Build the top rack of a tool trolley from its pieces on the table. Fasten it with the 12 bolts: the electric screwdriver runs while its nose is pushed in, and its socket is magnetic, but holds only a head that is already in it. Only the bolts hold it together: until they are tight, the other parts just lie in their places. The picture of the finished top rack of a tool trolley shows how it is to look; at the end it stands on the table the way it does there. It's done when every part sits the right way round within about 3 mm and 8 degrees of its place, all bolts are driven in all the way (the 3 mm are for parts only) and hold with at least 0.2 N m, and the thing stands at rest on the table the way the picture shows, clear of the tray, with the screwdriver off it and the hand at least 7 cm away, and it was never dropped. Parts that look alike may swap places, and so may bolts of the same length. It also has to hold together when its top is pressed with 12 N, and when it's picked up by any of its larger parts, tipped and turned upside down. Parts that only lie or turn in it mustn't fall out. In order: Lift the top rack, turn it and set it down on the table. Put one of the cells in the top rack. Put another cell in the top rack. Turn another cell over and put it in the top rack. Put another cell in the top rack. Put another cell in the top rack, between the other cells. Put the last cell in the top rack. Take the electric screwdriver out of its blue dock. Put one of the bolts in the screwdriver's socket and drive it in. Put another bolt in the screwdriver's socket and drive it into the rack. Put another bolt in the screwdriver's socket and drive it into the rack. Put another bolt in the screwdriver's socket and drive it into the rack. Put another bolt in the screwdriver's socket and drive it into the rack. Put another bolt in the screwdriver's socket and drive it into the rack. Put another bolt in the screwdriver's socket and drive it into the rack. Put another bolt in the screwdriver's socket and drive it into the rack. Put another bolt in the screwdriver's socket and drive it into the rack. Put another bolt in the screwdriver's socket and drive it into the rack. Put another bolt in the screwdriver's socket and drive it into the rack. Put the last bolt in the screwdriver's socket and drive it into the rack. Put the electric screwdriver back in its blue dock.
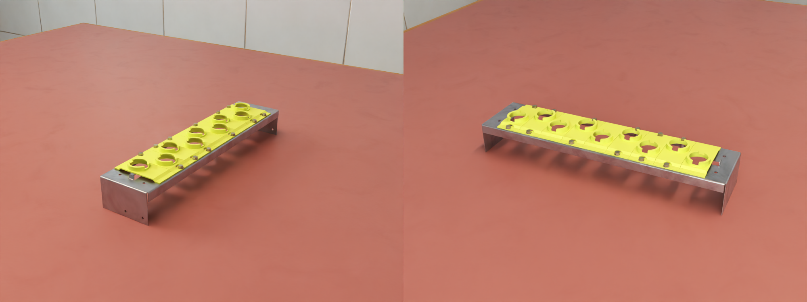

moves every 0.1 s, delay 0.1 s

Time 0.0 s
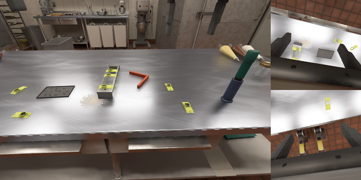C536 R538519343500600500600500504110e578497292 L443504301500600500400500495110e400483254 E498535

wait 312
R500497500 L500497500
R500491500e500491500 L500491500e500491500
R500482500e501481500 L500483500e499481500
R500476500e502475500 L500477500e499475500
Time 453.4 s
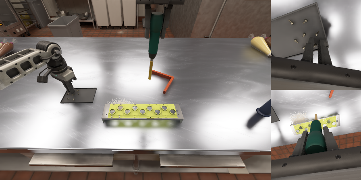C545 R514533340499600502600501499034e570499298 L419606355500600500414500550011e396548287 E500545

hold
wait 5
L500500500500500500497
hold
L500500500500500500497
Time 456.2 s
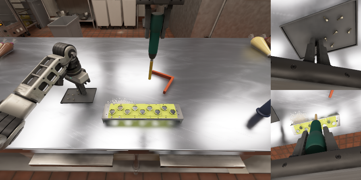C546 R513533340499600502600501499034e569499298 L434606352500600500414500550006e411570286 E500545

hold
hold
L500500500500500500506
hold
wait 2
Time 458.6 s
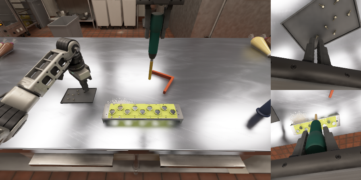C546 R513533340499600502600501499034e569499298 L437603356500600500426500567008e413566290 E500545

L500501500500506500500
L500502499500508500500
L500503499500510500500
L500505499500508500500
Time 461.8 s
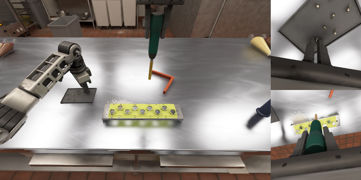C546 R513533340499600502600501499034e569499298 L438606355500600500437500578002e412567289 E500545

hold
hold
L500501500500500500497
hold
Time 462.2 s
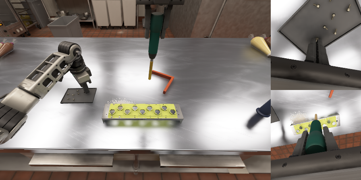C546 R513533340499600502600501499034e569499298 L438606355500600500437500578002e412567289 E500545

L500500500
L500496500500500500507
L500491500501501500500
L503486500501505498500
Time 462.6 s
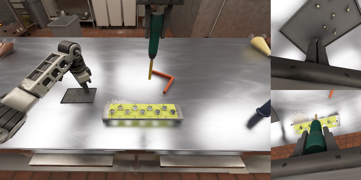C546 R513533340499600502600501499034e569499298 L438605355500600500437500578002e412566289 E500545

L506485499502511496500
L510486498503518494500
L514489497504524492500
L517493497505530489500
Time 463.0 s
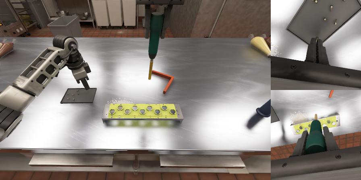C546 R513533340499600502600501499034e569499298 L441599355507600503455500589002e410565289 E500545

L519496496506534488500
L520496495507534487500
L521495495508534487500
L520496495510534488500
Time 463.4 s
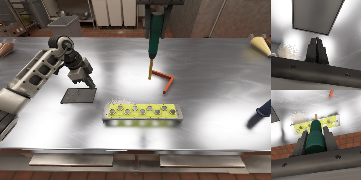C546 R513533340499600502600501499034e569499298 L450597353528596504504495600002e408566287 E500545

L519496495513533489500e500507494
L519495496515532488500
L520496496517531488500
L519496496518530488500
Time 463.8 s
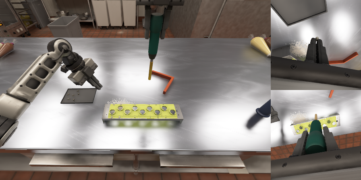C546 R513534340499600502600501499034e569499298 L459595351546588504549471582002e408569285 E500545

L519495495518530487500
L519494495520530488500
L519494495522528488500
L520494495524526488500
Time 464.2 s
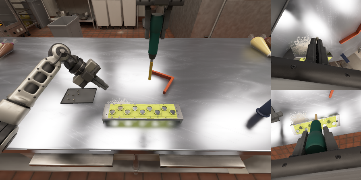C546 R513534340499600502600501499034e569499298 L467593349564577503569441541002e407572283 E500545

L519495496525525488500
L519494496527524488500e507513493
R499498500 L519494496528522488500
R499496499 L519494495528521488500
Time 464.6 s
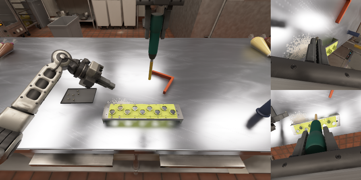C546 R512534340499600502600501499034e569499298 L477590346580560504560422481002e410578279 E500545

R500494499 L518494495529521488500
R500491500e498492497 L518494495530519488500
R500488500 L518494495531516488500
R499487499e495488495 L518494496533514488500
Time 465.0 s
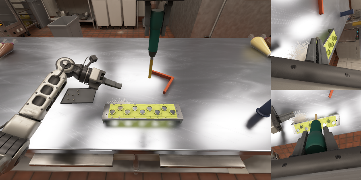C546 R512530340499600502600501499034e568497297 L485587344591542503533433433002e414582276 E500545

R498488499 L518494496534512488500
R496491500 L518493495534511488500
R493496500 L517493495533510488500e519511494
R490501501 L514495497529509489500
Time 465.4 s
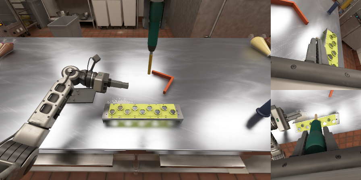C546 R511526340499600502600501499034e565494296 L493584342597523503510472404002e421588273 E500545

R488505501 L512496496524508491500
R488508500 L508497497517505494500
R488508500 L505498498510503497500
R487509500 L502499499505502499500
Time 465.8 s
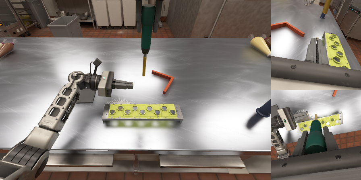C546 R505530340499600502600501499034e561495298 L497583341599513500500498400002e425589272 E500545

R487509500
R487508500
R487507500
R489507499 L500500500
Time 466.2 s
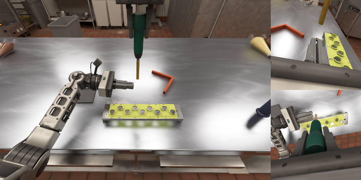C546 R500534340499600502600501499034e558497299 L497583341599512499499500400002e425589272 E500545

R491505500
R494503500
R496502500
hold
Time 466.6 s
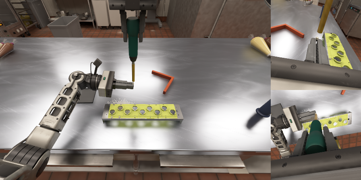C546 R497536340499600502600501499034e555498299 L497583341599512499499500400002e425589272 E500545

hold
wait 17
R500500500
R500502501
R500504501
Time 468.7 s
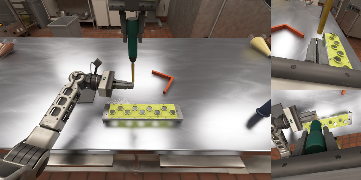C546 R496536340499600502600501499034e555498299 L497583341599512499499500400002e425589272 E500545

R500504501
R500504500
R500504500
R500503500
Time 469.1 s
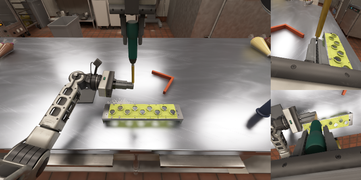C546 R496539341499600502600501499034e555499300 L497583341599512499499500400002e425589272 E500545

R500503500
R500504500
R500504500
R499505500
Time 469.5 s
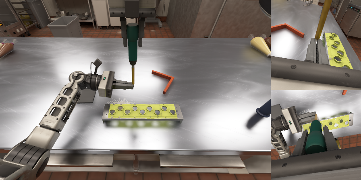C546 R496540341500600502600501499034e555500300 L497583341599513499499500400003e425589272 E500545

R499505500
hold
R500503500
hold
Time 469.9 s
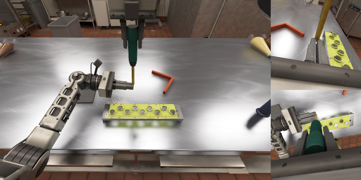C546 R496541341500600502600500499034e555500300 L497584341599513499499500400003e425589272 E500545

hold
R499500500 L500497500500500499507
R499497500
R499497500
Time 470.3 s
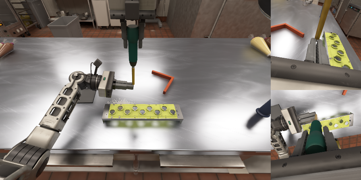C546 R496541341500600502600500499034e555500300 L497583341599513499499500400003e425589272 E500545

hold
hold
hold
hold
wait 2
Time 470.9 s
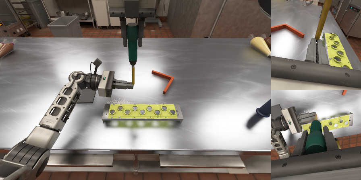C546 R496540341500600502600500499034e555500300 L497583341599513499499500400002e425589273 E500545

hold
hold
Re501515506
hold
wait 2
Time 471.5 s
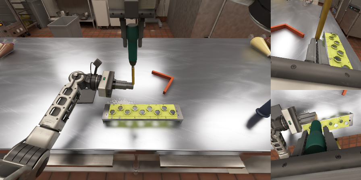C546 R496540341500600502600500499034e555504302 L496583341599513499499500400002e425589272 E500545

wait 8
L501500500500500499515
L501500500500500499507
L500500500
hold
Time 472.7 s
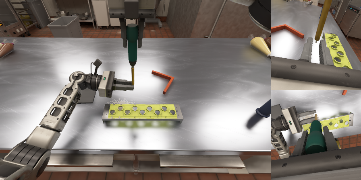C546 R496541341499600502600501499034e555504302 L497583341599512499499500400009e426589272 E500545

hold
R500498500 L498501499
R500496500 L497501499500500501500
R500493500 L493501499
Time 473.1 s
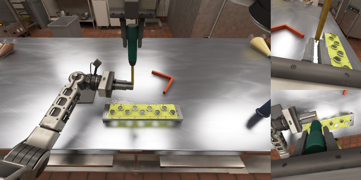C546 R496540341499600502600501499034e555504302 L496583341599512499499500400009e425589272 E500545

R501492499 L489501497500500502500
R500495494 L487502493500500506500
R501498489 L488504490500500510500
R502504479 L493506485500500513500
